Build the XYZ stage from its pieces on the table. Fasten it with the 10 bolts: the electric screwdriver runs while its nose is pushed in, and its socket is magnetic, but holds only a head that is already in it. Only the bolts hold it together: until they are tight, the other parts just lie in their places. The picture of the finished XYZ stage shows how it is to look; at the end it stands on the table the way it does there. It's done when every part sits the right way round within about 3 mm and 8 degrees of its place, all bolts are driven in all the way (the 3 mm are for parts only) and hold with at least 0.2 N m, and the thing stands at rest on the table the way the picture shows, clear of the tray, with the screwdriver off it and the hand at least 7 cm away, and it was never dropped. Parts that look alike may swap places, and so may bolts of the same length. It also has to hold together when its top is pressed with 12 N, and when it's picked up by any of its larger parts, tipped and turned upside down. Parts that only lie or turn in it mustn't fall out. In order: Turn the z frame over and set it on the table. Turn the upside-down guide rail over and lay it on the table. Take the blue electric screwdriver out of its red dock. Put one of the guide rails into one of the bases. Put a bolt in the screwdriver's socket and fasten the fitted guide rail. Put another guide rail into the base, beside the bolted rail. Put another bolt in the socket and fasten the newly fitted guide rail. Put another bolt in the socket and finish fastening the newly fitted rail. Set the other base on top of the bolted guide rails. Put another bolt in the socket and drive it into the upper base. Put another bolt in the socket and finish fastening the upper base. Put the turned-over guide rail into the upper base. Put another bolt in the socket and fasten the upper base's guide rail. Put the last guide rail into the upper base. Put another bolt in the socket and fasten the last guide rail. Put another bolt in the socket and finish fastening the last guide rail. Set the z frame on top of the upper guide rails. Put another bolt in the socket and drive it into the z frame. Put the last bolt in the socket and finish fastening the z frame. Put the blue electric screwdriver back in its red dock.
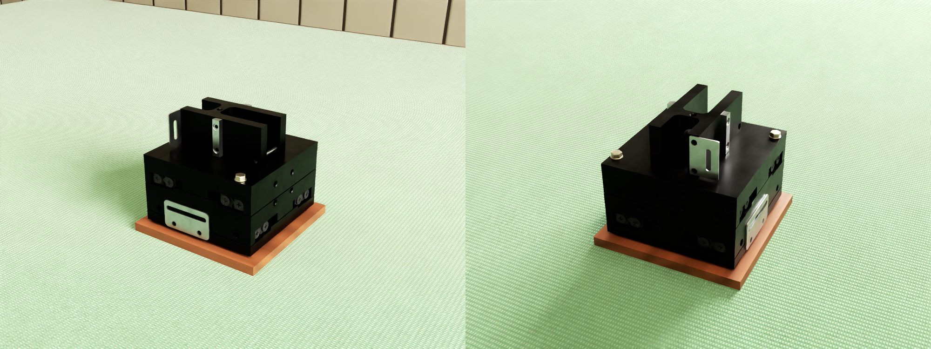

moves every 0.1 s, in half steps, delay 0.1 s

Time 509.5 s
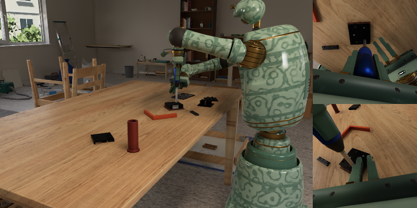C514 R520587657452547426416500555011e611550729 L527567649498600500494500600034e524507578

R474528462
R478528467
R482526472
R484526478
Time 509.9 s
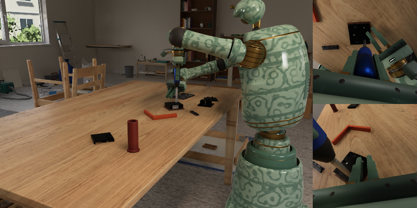C514 R515593650452547426416501555011e605554723 L527567649498600500494500600034e524507578

R488522485
R492516490
R495510498 L500516500
R497506499 L500514500
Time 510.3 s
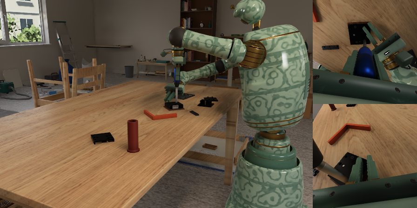C514 R513597647452547426416501555011e603557719 L527567649498600500494500600034e524507578

L500508500
L500502500
L500490500
L499478498
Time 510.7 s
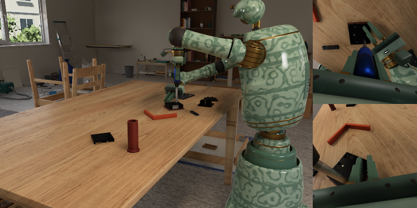C514 R512597646452547426416501555011e603557718 L527566649499600500494500600034e524506577

L499464496
L497448492
L493446479
L485454463
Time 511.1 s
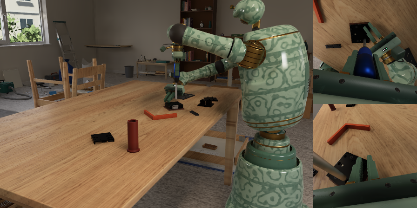C514 R512597647452546426416501555011e603557719 L526559648499600500494500600034e524503576

R503500501 L477460440
R503496503 L472464425
R507488508 L466468416
R511480513 L463468413
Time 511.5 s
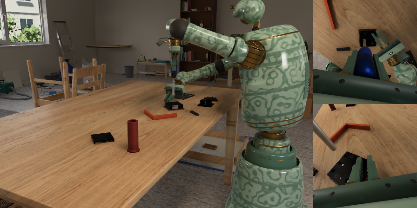C514 R513597647452547426416501555011e603557719 L521551635498600501494499600034e524498565

R514472521 L462470411
R518468528500500500504 L463470413
R525462536502500499500 L462470411
R533458539504498499500 L462468411
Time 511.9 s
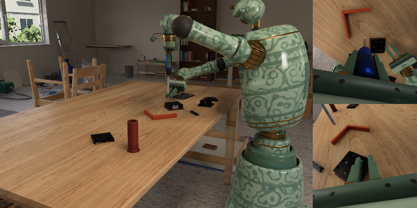C514 R516591652452547426417501555015e606553723 L513545617499600501494499600034e525496548

R545462544510496499500 L464468411
R558470545520494497507 L464470411497500499500
R574482546530492494500 L464468411
R584490547539488490508 L464466411
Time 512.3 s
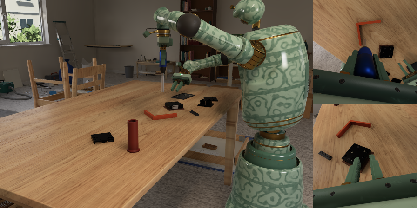C514 R526584661454555430415496553022e613545732 L505539599499600500494500600034e530495533

R593498548545484488500 L465466413
R596502549548482487508 L466470415
R598504548548480485500e534428518 L470474426
R598502550549480483507 L474476437
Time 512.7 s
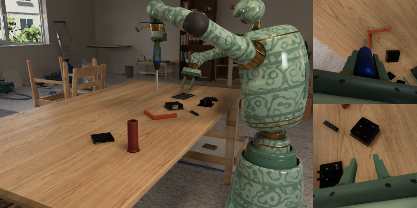C514 R545584672465578447410487541038e622530739 L498533581499600500494500600034e535494522

R600500550546478482500 L482480455
R600500550546478482508 L487486470
R600500550546476480500 L493492486
R598498550543478477505
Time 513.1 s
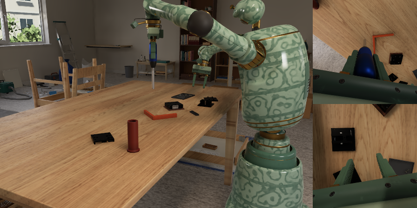C514 R565584682481594472403487523053e630517742 L494529572499600499494500600034e538493518

R588498545539480478500e513454495
R575498537533482480500
R554498526524486485500
R536498517515490488500 L502498499
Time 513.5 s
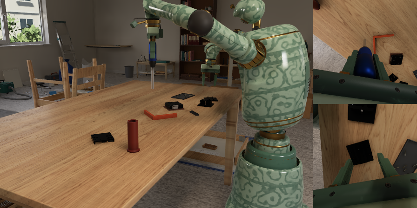C514 R582583691497600495400497507058e634509741 L494529572499600499494501600034e538493518

R518498509
R508500504503498497504
hold
R500498500502500499497
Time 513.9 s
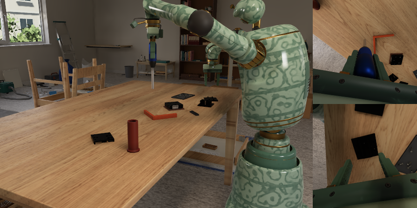C514 R585583692500600499400500504062e634507741 L494529572499600499494501600034e538493518

R500498500
hold
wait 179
R502504499500500500503
R502514499
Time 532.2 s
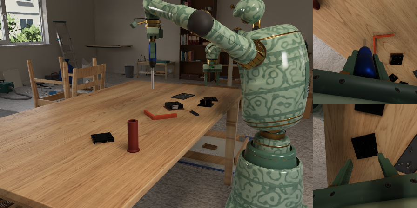C514 R585583692500600500400500504060e634507741 L494529572499600499494501600034e538493518

R500528500500500500493
R500544500
R502554499500500500496
R504558499
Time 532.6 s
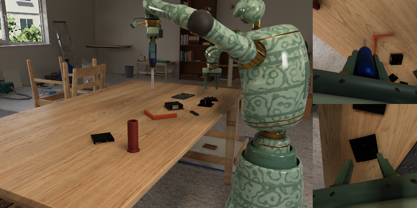C514 R585590692501600500400501504054e632510741 L494529572499600499494501600034e538493518

R502552499
R502544499
R502532499
R499524498
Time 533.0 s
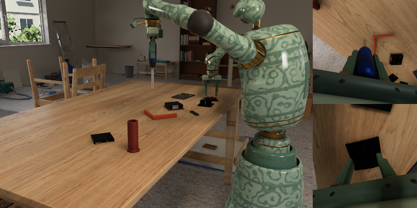C514 R585601692501600500400501504054e629516741 L494529572499600499494501600034e538493518

R499516498
R502510499
hold
R502500499
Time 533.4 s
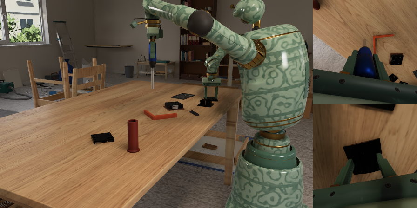C514 R585604692501600500400501504054e628518741 L494529572499600499494501600034e538493518

hold
R500500500500500500460
R500498500500500500460
R502498499500500500461
R502498499
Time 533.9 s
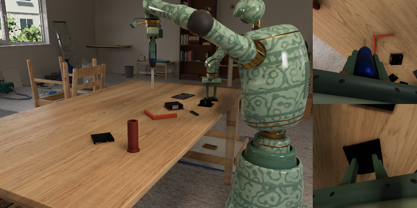C514 R585604692501600500400501504033e628518741 L494529572499600499494501600034e538493518

hold
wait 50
R501494502
R501484502
R500474500
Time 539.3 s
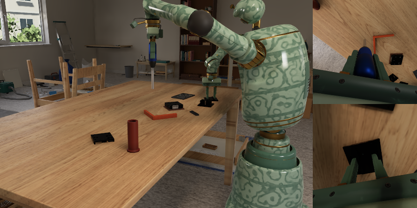C514 R585604692501600500400501504034e628518741 L494529572499600499494501600034e538493518

R499464496501502502500
R494454494500508500500
R486452486500520500500e492474494
R477460478500534500500
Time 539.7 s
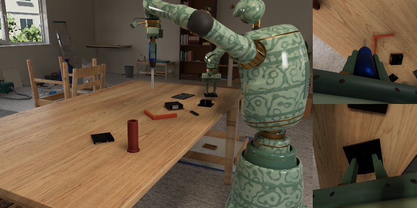C514 R584596692501600500400501508034e629515741 L494529572499600499494501600034e538493518

R466472470500546500500
R456484465500558500500
R448492461499564503500
R447494457499568503500
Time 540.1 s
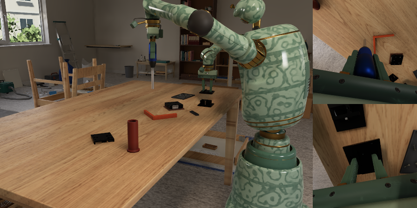C514 R576591685501600500410501543034e621513738 L494529572499600499494501600034e538493518

R447494457501570502500
R447494459501568502500e442508467
R447492457499568503500
R447492457499568503500
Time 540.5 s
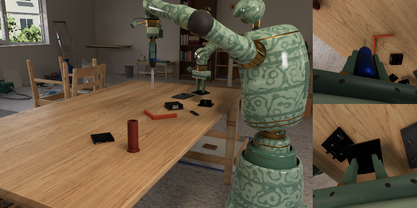C514 R564590676500600500442500581034e609515732 L494529572499600499494501600034e538493518

R449492457501568502500
R448492455501570502500
R448492455498568501500
R449490458498568501500
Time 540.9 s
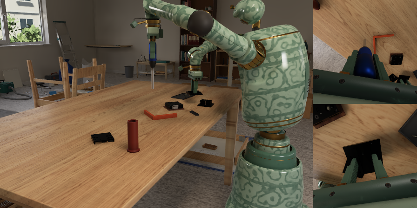C514 R553589667500600501488499599034e598518723 L494529572499600499494501600034e538493518

R452492460501568502500
R449492458501570502500
R449494458501568502500
R449492458499568503500
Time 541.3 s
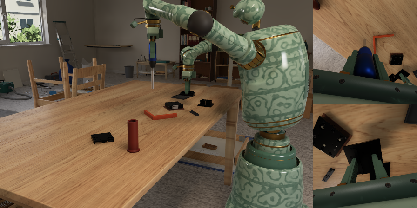C514 R542588658500600501537499593034e589521714 L494529572499600499494501600034e538493518

R449492457499568503500
R449492457499568503500
R449496458501566502500
R455498463501562502500
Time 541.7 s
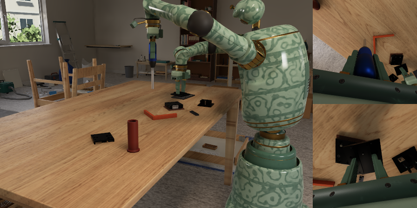C514 R531586649499600501577500564034e582524703 L494529572499600499494501600034e538493518

R463504468498550501500
R473512478498538501500
R483520487499524503500
R492526494
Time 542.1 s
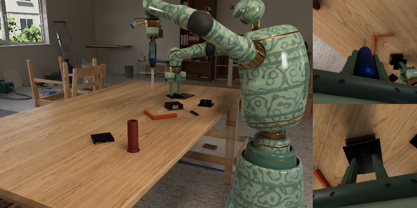C514 R524588643500600500594500535034e578527692 L494529572499600499494501600034e538493518

R497526499
R500524500500500500500
R502518499
R502512499
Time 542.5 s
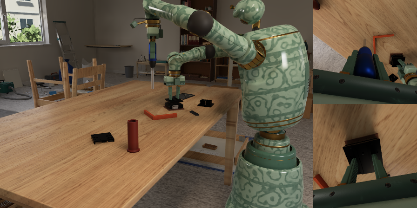C514 R523594643499600500595500532034e577530690 L494529572499600499494501600034e538493518

R503504501
hold
hold
R502498499
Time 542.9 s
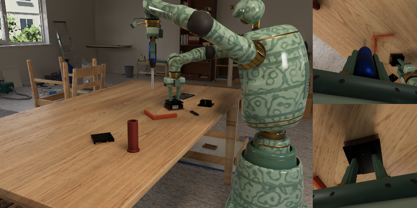C514 R523596643499600500595501532034e577532690 L494529572499600499494501600034e538493518

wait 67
R502498499
R501500497
hold
R500502500
R500502500500502500500
R502504499
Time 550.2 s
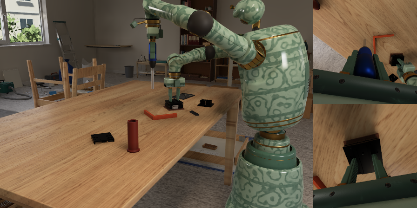C514 R523596642499600500595501532034e577532690 L494529572499600499494501600034e538493518

R502504499
R502504499
R502504499
R503504501
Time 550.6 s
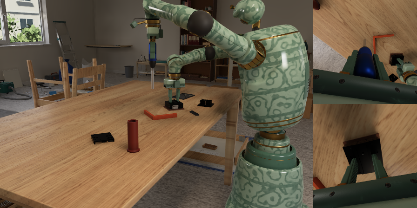C514 R523597642499600500595501531034e577533690 L494529572499600499494501600034e538493518

R503504501
R503506501
hold
R502498499
hold
R503498501
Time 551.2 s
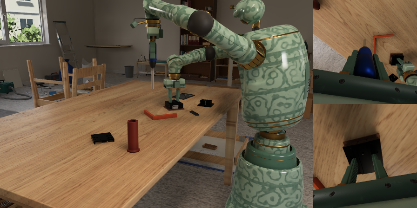C514 R523597642499600500595501532034e577533690 L494529572499600499494501600034e538493518

hold
hold
hold
R503500501500500500518
hold
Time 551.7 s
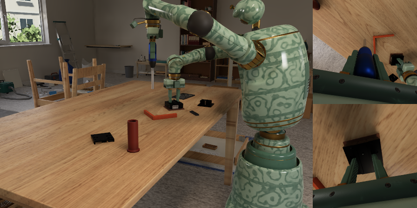C514 R523597642499600500595501532034e577533690 L494529572499600499494501600034e538493518

hold
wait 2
R502494499
R502490499
R500476500
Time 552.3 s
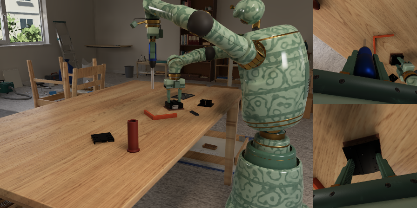C514 R523597642499600500595500532052e577533690 L494529572499600499494501600034e538493518

R499464498
R502450499
R504442499
R503450501
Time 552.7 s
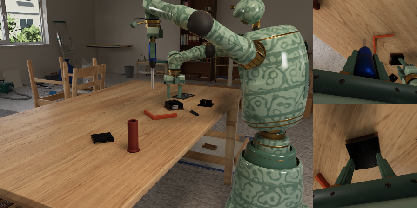C514 R523591642499600500595501532052e577529690 L494529572499600499494501600034e538493518

R502464499
R502480499
R502490499
hold
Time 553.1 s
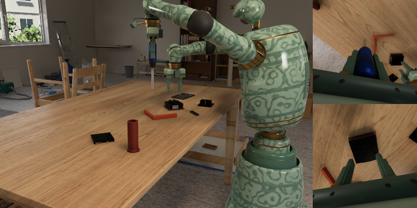C514 R523583642499600500595501532052e577524691 L494529572499600499494501600034e538493518

hold
hold
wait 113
R503500501500500500480
R505500507500504500500
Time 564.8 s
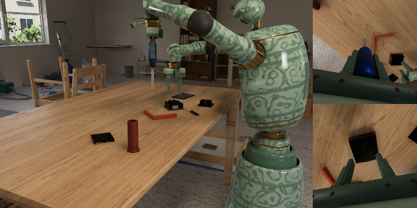C514 R523582642499600500595501532047e577523691 L494529572499600499494501600034e538493518

R506500517500510500479
R512500534500520500500
R519500553500530500497
R525504572500540500500
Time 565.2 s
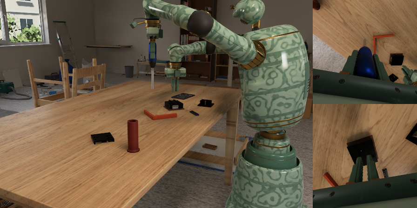C514 R525583647499600500598500522006e578524694 L494529572499600499494501600034e538493518

R528506586500548500500
R531506593500552500500
R530506598499552498500
R532506597499552498500
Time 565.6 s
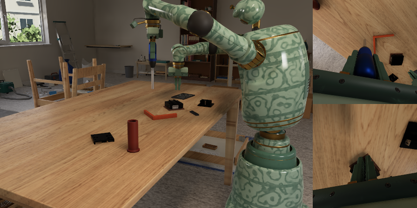C514 R530584665499600500599501487006e586526709 L494529572499600499494501600034e538493518

R531506595499552498500
R529504594500554500500
R527504594500554500500
R529504596499552498500
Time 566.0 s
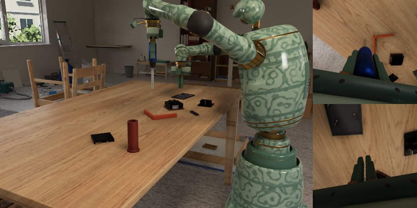C514 R536585685500600500587500450006e597528722 L494529572499600499494501600034e538493518

R531504595501552497500
R531504593502552499500
R529506587500550500500
R527512577500546500500
